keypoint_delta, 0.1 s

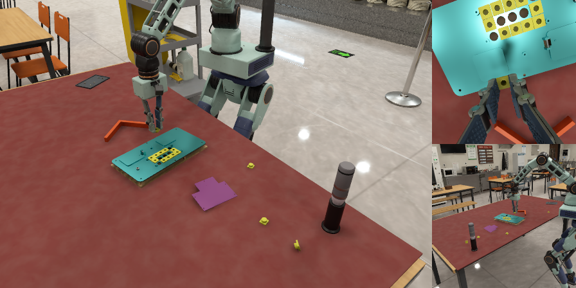R -216 586 987, 0 100 1, -71 0 -71, 18. Base. Camera 671, 0 56 83, 100 1 0

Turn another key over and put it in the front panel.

R519498456496499495506499502
